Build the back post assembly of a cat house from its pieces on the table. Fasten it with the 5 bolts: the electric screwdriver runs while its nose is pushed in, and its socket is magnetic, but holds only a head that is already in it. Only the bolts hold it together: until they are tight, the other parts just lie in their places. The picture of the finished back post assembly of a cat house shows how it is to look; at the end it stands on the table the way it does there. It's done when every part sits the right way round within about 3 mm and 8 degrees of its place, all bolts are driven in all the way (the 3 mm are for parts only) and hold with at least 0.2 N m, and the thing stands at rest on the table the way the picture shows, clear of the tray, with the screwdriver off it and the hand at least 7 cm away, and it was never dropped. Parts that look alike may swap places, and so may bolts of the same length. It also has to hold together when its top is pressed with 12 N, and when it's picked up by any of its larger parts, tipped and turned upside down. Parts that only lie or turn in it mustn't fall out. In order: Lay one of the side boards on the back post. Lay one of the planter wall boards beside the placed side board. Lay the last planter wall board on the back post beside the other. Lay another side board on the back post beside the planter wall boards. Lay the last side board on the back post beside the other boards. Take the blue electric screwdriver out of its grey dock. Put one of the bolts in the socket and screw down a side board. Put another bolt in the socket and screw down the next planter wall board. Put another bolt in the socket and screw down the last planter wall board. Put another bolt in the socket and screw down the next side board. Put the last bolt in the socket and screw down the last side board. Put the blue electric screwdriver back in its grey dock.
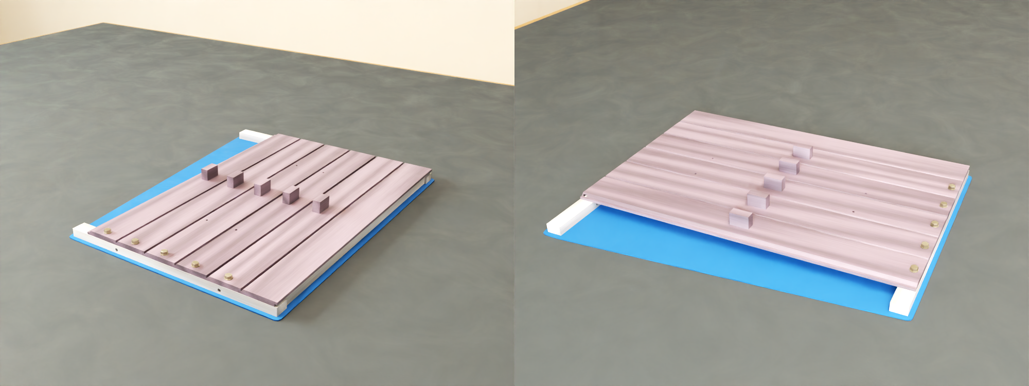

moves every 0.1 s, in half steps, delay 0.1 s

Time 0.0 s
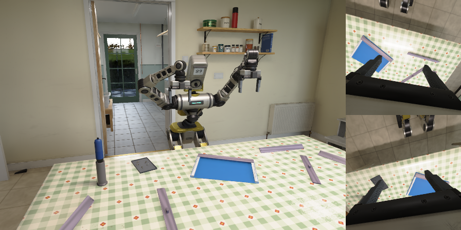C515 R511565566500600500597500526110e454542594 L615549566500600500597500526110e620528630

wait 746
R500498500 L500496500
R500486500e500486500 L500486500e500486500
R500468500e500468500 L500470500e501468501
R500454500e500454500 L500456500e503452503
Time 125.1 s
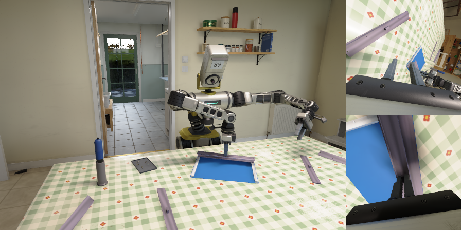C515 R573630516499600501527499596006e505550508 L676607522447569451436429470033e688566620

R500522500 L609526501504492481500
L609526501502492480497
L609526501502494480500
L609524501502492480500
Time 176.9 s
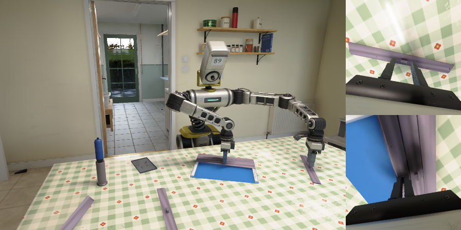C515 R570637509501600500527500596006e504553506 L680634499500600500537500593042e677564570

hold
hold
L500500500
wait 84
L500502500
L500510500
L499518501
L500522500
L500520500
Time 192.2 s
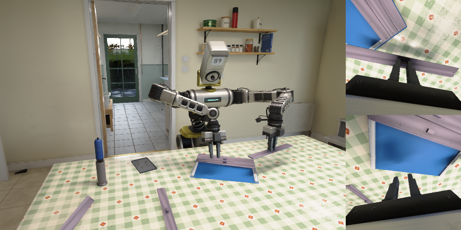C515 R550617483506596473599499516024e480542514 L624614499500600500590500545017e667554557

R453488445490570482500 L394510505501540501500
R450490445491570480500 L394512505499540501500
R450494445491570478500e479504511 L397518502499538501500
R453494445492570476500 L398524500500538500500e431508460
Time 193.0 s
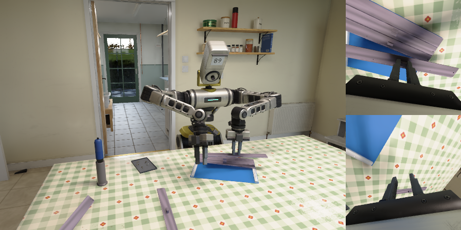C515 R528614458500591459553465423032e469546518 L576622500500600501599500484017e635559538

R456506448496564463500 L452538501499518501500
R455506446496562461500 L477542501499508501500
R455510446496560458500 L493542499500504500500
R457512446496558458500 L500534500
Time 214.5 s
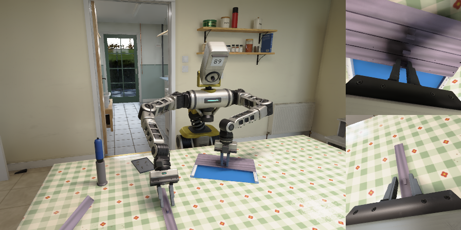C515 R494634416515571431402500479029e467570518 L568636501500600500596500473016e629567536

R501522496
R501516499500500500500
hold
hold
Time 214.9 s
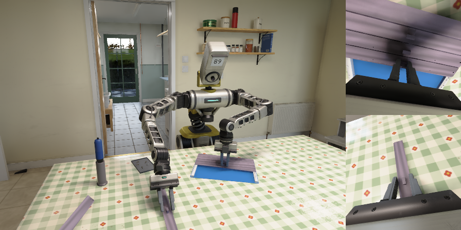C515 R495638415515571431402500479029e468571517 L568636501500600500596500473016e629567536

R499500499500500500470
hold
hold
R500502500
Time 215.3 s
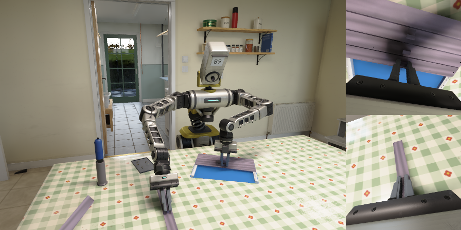C515 R495637415515571431402500479007e468571517 L568636501500600500596500473016e629567536

hold
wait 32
R500500500 L500506500500500500515
R500486500 L500504500
R503468503500502500500 L501500499
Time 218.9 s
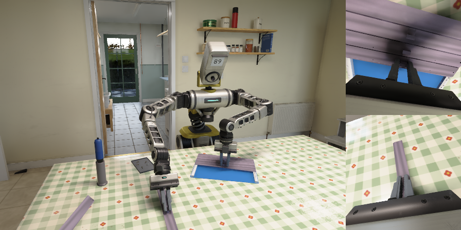C515 R495637415515571431402500479006e467571517 L568637501500600500596500473031e629567536

R513440510500508500500 L500486497e500486500
R526426519500516500500 L501472499500498500500
R542438534500528500500e489466506 L511452502500490500500
R552462547503540500500 L524438506500482500500
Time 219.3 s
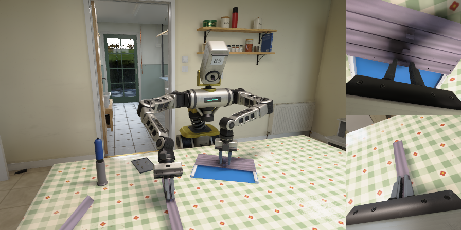C515 R498625418509571430401500487006e465564518 L568633501500600500597500474031e629565536

R561468552500548500500 L547436514500468500500
R568466559500552500500 L571448523500452500500
R574466564500554500500 L590458530501440501500
R578468568500554500500 L596460533501436501503
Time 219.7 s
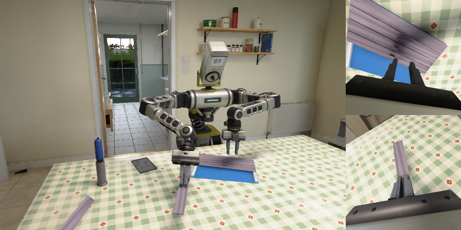C515 R512617430484571431403500522006e468560517 L580621504500600500600500502031e640558539

R578474571500556500500 L599462532500434500500e586468551
R580478573500558500500 L601466532501432499496
R579486577503560500500 L603474534501432499500
R575494581503562500500 L603482537501430499500
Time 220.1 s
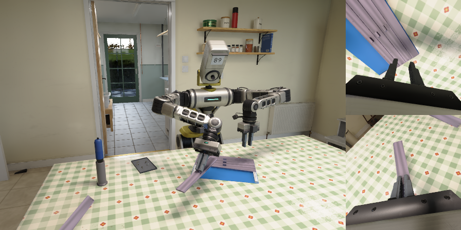C515 R528611445458570442420501560006e485557509 L601613511500600500587500550030e659552550

R572502584503564500500e614506487 L601490535500430500500
R570508588503564500500e619494497 L600500534500430500500
R569518590501564501500e618490506 L599510535501430501500e555506579
R568524591500566500500e611498514 L600514537503430500500
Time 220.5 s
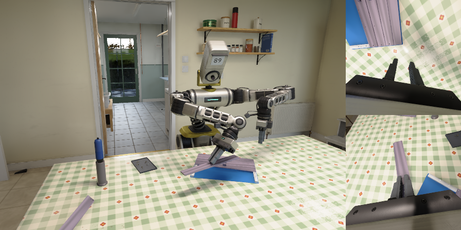C515 R545613465434570472461500592006e516557506 L626612520499600500545500589030e677552571

R566530593501566499500e601504521 L597516534501434499500
R565536594501566499500e591514526 L593520533501436499500
R561538587500560500500e577522526 L576516527500448500500
R552538576500552500500e560524524 L551506518500466500500
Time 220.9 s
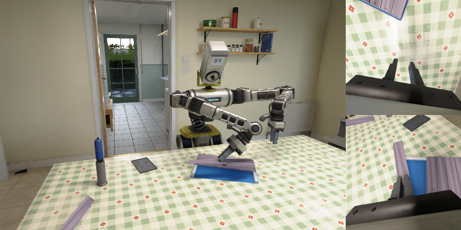C515 R557618483429570502502500600006e531559510 L644615526500600500504500600030e683554584

R537544554500538500500 L526506511501482499500e508508521
R521548531501522499500e527526515
R509546514501510499500
R503536503
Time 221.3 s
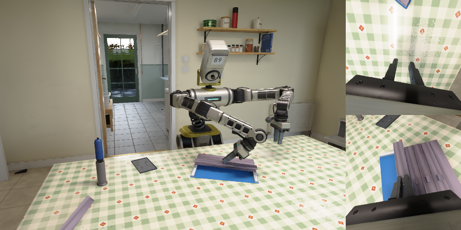C515 R564629493431570519527500596006e543566515 L649616528500600500492500600030e686554589

R501526499
R500510497
hold
hold
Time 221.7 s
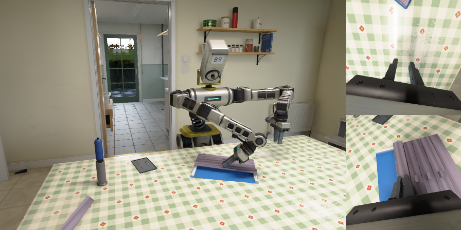C515 R564632493431570519527500596006e543568516 L649616528500600501492499600030e685555589

hold
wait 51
R499504499
R497508497499500499500
R499510499
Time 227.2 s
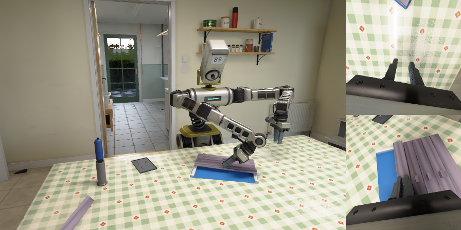C515 R564633493431570519527500596006e543568516 L649616528500600501492499600030e685555589

R501508499
R503508500
R501506501
R497504503
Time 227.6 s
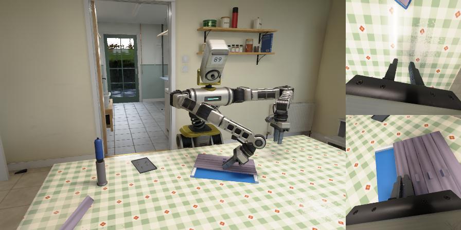C515 R564634492432570519527500596006e544569516 L649616528500600501492499600030e685555589

R493502504
R497502503
R504502501
R503502503
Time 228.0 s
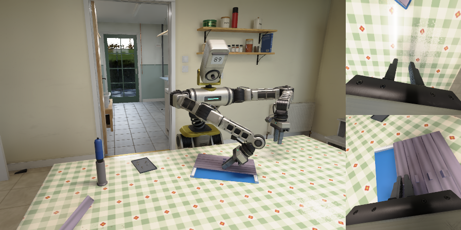C515 R564635493432571519527500596006e543569515 L649616528500600501492499600030e685555589

R499502504
R502502504
R504502504
hold
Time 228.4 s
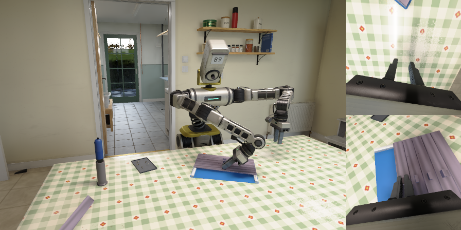C515 R564635493432571518527501596006e543569515 L649616528500600501492499600030e685555589

R503504503
R501504501
R501506501
hold
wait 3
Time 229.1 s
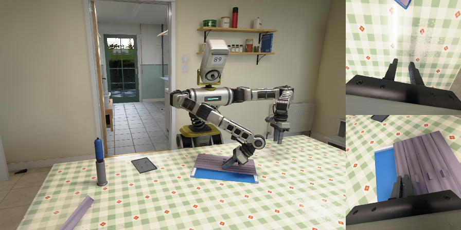C515 R564635493431570519527500596006e543570516 L649616528500600500492500600030e685555589

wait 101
R501504501500500500515
hold
R500500500
R500488500
R499474499501498499500
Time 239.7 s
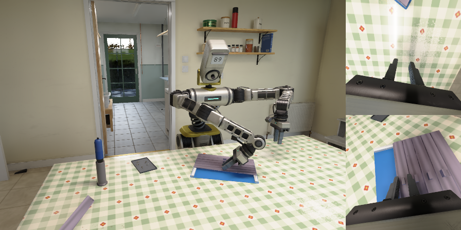C515 R564635493431570519527500596021e543570516 L649616528500600501492499600030e685555589

R493448499504490496500
R482426499507478493503e458418477
R465424497514460485500e441388480 Le500500503
R449434496521442481500
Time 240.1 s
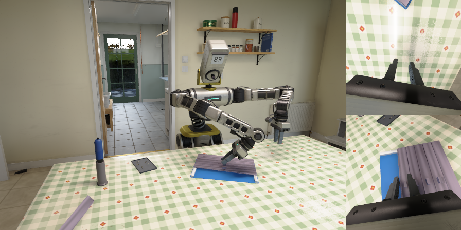C515 R562625493432572515519497598024e538560512 L649616528500600501492499600030e686554589

R440442496523434478500 L501502501
R440436493525430477504
R442440495526430475500
R446440496525430477500
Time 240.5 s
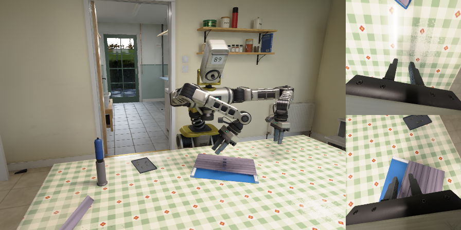C515 R550611492442581497471482594028e517540510 L649616528500600501492499600030e686555589

R446440499525430477500
R446442502525430477500
R443442502525430477500
R443442502523430478504
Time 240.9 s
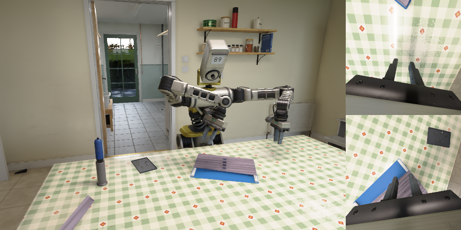C515 R537597492465593487420478556028e484532516 L649616528500600501492499600030e686555589

R445440503523430478500e395506547
R448438506523430478500
R449440507523434478500
R451446506522438480500
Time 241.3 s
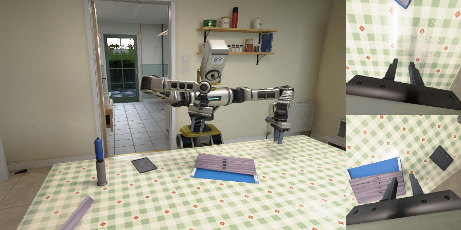C515 R526584493488599492401489506032e464535526 L649616528500600501492499600030e686555590

R462460503517452485500
R475476501511468491503
R489488500506484497500
R496496502503496500494
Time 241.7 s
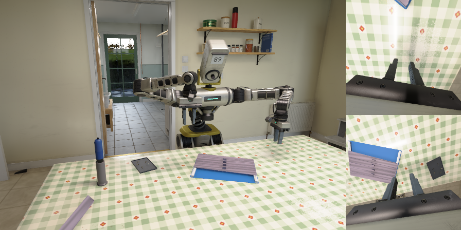C515 R518576493500600501403500475035e458537529 L649616528500600501492499600030e686555589

R500500500
R500500500500500500500
hold
hold
hold
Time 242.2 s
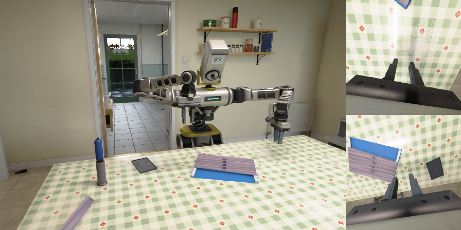C515 R518576494500600501403500474029e458537529 L649616528500600501492499600030e686555589

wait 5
B500500499
R497500500 L499500499 B498500496
R492500503500502500500 L494500492500502500500 B496500489
R483500506500504500500 L488500486500504500500 B494500482
R476500508500506500500 L483500484500506500500 B491500474
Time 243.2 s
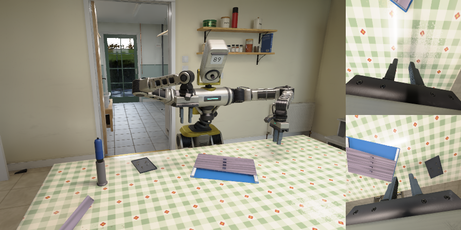C515 R514576496500600501403500477029e456538532 L646616526500600501495499600030e685554588

R475500509500508500500 L481500482500506500500 B489500468
R475500512500506500500 L480498484499506499500 B487501461
R478500512500506500500 L481500482500506500500 B485501455
R478500512500506500500 L480500484500506500500 B483501449
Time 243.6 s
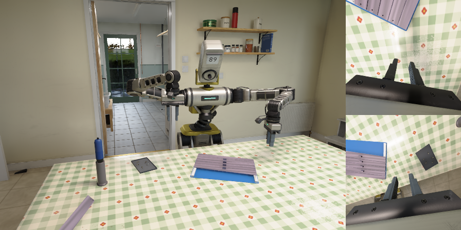C515 R497576508500600501400500492029e445540549 L632616518500600500510500600030e679554575

R479500513500506500500 L480500486499506501500 B481501444
R479500513500506500500 L481500488499506501500 B479501439
R482498513500504500500 L481500491500504500500 B477501434
R485500513500504500500 L480498492499504499500 B476501429
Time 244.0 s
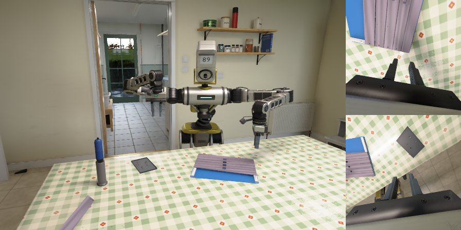C515 R473576535500600501401500516029e431542590 L606616513500600501534500594030e664554555

R486500515500504500500 L483498492499504499500 B475502425
R488500513500504500500 L484500493500504500500 B474502422
R492498512500504500500 L487500496500504500500 B472502420
R493500510 L487500499 B472502418
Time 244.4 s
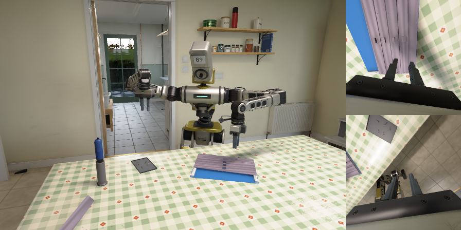C515 R457576566501600501408500538029e428544622 L581616514500600501554499584030e649554544

R495500509500502500500 L490500499499502501500 B471502416
R497500506 L493500499 B471502415
R497500506501502501500 L494500500500502500500 B471502414
B471503415
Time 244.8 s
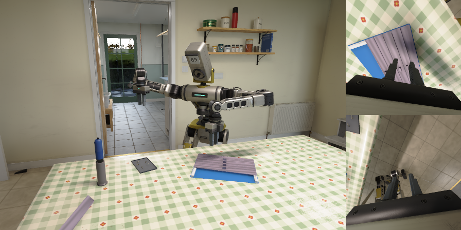C515 R447576607501600501421500561029e434545668 L553616523500600500574500567030e627554535

R500500500 B472503416
R503498497 L504500498 B472502417
R501500496 B473502419
R500500494500498500500 L504500498500498500500 B473502421
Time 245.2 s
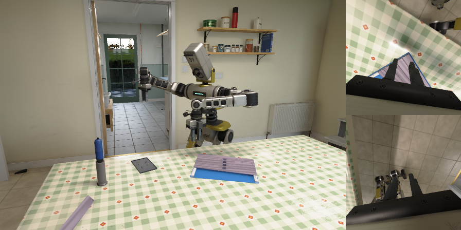C515 R449576646501600501439500579029e452545709 L531616539500600500589500546030e605554532

R501500490 L508500497 B474502425
R501500487500498500500 L511500494500498500500 B476501428
R500500486500496500500 L513500493500496500500 B478501433
R498500484500496500500 L514500491 B479501437
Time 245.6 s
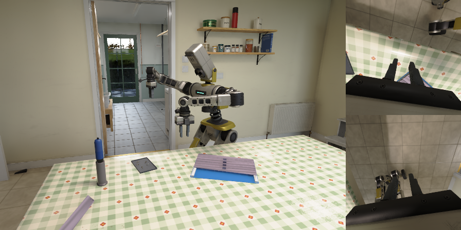C515 R460576681501600501459500591029e481544746 L515616558501600500597499524030e583554534

R498500482500496500500 L515500490500496500500 B480501442
R498498482500496500500 L517500488501496501500 B482501448
R495500479500494500500e492484485 L517500488500494500500 B484501454
R495500476500494500500 L518502487500494500500 B486501460
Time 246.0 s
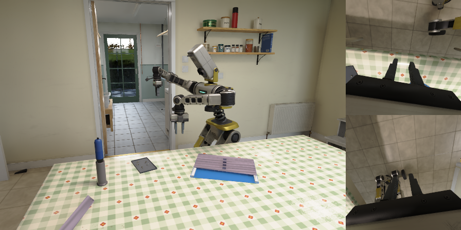C515 R471576699501600500470500595029e501541761 L510616570500600500599500512030e574554538

R494500478500494500500 L519500485500494500500 B489500466
R494500478500494500500 L518500484500494500500 B491500473
R491500475500494500500 L518500484500494500500 B493500480
R492500473500494500500 L521500481500494500500 B496500487
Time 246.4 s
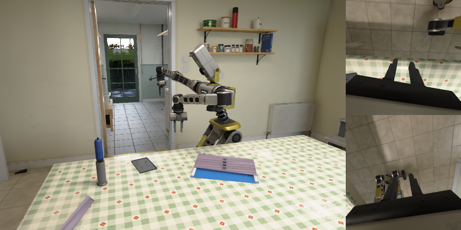C515 R476576706501600500474500597029e510539766 L510616575500600500600500508030e572555539

R492500473500494500500 L521500481500494500500
R491502475500494500500 L519502482500494500500 B503500499
R492500479 L517500485500496500500 B509500500
R495500487500498500500 L510500490500496500500 B517500500
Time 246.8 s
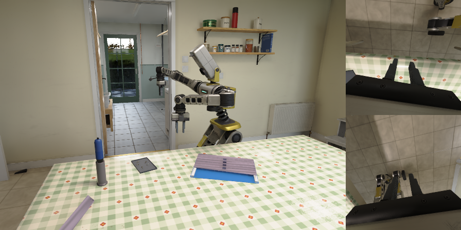C515 R475576702501600500471500596029e509538764 L512616572500600500599500511030e575555537

R496502493500498500500 B525500500
L500502500 B533500500
B540500500
B546500500
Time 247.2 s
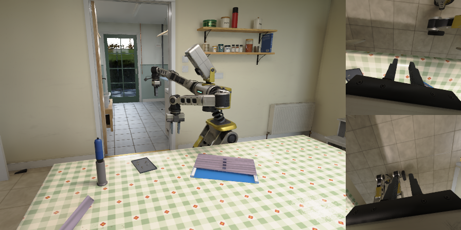C515 R463576697501600500470500596029e498537759 L502616568500600500599500512030e567555534

B552500500
B558500500
B562500500
B566500500
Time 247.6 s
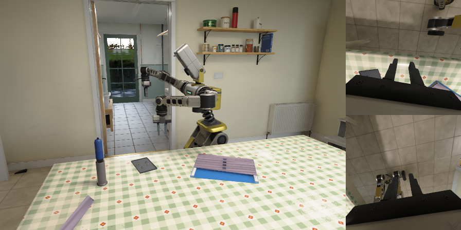C515 R437576689501600500470500596029e471537751 L476616560500600500599500512030e540555525

B568500500
B571500500
B572500500
B572500500
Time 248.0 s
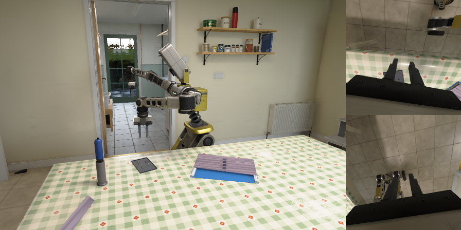C515 R409576680501600500470500596029e442537742 L448616551500600500599500512030e511555516

B571500500
B570500500
B568500500
B565500500
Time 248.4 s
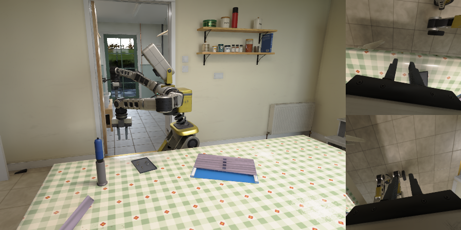C515 R383576672501600500470500596029e420537735 L422616543500600500599500512030e489555510

B561500500
B556500500
B550500500
B544500500
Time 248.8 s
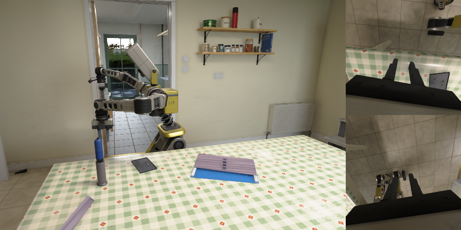C515 R358576664501600500470500596029e394537727 L398616535500600500599500512030e463555502

B538500500
B531500500
B523500501
R501498501 B515500501
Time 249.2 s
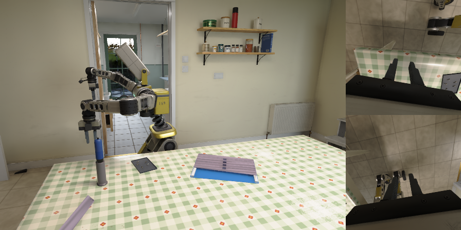C515 R344576660501600500470500596029e378537722 L383616531500600500599500512030e447555497

B507500500
B502500502
R500500494500498500500 L506498497 B501500507
R497500486 L511500491500498500500 B503500515
